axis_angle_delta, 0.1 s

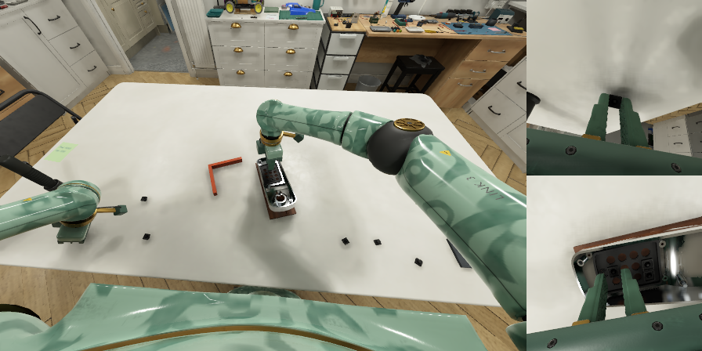R 557 9 809, 0 0 -100, -96 -29 0, 20. L 276 561 782, -15 57 -81, -96 -27 0, 16. Base. Camera 158 5 1311, 57 4 -82, 7 -100 0

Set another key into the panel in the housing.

right rotation: 0.00 0.99 0.11 0.1
left position: 0.0 0.0 0.3; gripper: 1.0
base: 0.0 0.0 0.0
